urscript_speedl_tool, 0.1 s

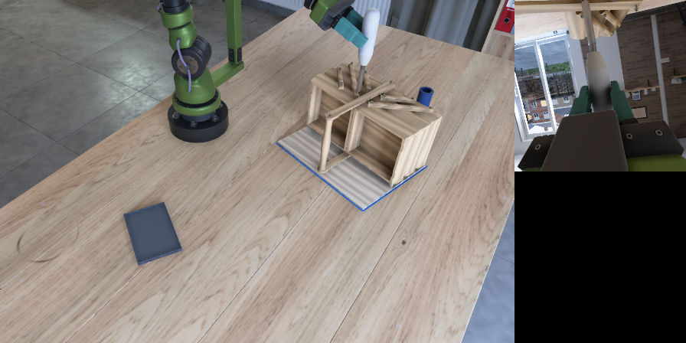R 240 452 902, 73 42 -53, 59 0 81, 33. Camera 1533, 0 69 72, 100 -1 0

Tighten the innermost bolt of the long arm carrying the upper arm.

speedl(in_tool([0.006, -0.012, -0.011, 0.00, 0.00, 0.00]), a=5)
rq_move(255)
